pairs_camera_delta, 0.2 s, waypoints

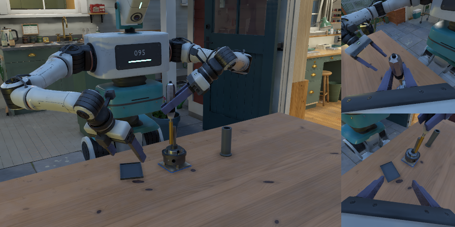R -136 128 1018, 27 59 76, 90 13 -42, 100. L -17 -18 1098, -76 63 17, -4 -30 95, 30. Base. Camera 540, -1 -95 -30

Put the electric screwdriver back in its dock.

R: position x=-15 y=+3 z=-18 rotation rx=-13.1 ry=-1.5 rz=+6.1 | L: position x=+34 y=-14 z=-1 rotation rx=+0.0 ry=+0.0 rz=-0.1 grip=-30 | base forward=+0 left=+0 turn_left=+0.0
